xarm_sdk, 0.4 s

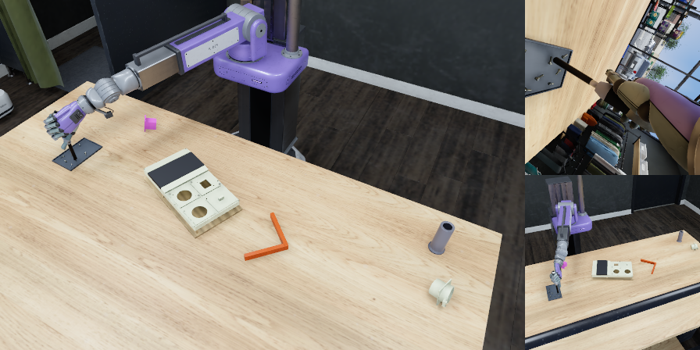R 802 -315 145, 30 -89 -33, 92 37 -15, 0, tips 65 95 79, 22 49 90, 5 38 84, -11 36 79, -28 41 75. Base. Camera 1430 808 1021, -63 -33 -71, -47 88 1
arm.set_servo_cartesian([801.7, -314.9, 145.3, -155.5, 68.9, 134.9])
arm.set_gripper_position(0)
arm.move_thumb(65.1, 95.4, 78.7)
arm.move_index(21.6, 48.9, 90.1)
arm.move_middle(5.2, 38.2, 83.8)
arm.move_ring(-10.9, 35.9, 79.3)
arm.move_little(-28.2, 40.8, 74.6)
base.move(0.0, 0.0, 0.0)

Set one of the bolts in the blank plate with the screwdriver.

arm.set_servo_cartesian([799.7, -323.2, 140.0, -155.7, 68.7, 134.6])
arm.move_thumb(64.8, 95.3, 80.4)
arm.move_index(21.7, 47.0, 86.9)
arm.move_middle(5.2, 37.4, 79.0)
arm.move_ring(-11.1, 35.9, 76.2)
arm.move_little(-28.2, 40.3, 73.1)
base.move(0.0, -0.3, 0.0)
